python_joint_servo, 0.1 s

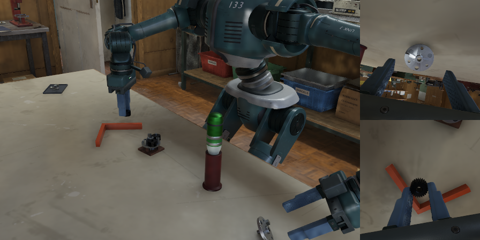R joints 71 21 -74 93 -107 100 -63, 458 -55 86, -1 0 -100, 75 66 -1, 25. L joints 92 85 -130 60 -3 61 -111, 429 565 58, 59 -58 -56, 70 72 0, 76. Torso joints 326. Base. Camera 923 886 499, -54 -75 -40, -81 58 0
right.servo_j([1.240, 0.369, -1.294, 1.630, -1.869, 1.739, -1.099])
right.gripper.move(0.025)
left.servo_j([1.597, 1.478, -2.265, 1.051, -0.053, 1.070, -1.945])
left.gripper.move(0.076)
torso.move(0.326)
base.move(0.000, 0.000, 0.000)

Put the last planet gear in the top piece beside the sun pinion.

right.servo_j([1.263, 0.220, -1.315, 1.513, -1.884, 1.729, -1.064])
right.gripper.move(0.020)
left.servo_j([1.596, 1.477, -2.265, 1.049, -0.051, 1.073, -1.946])
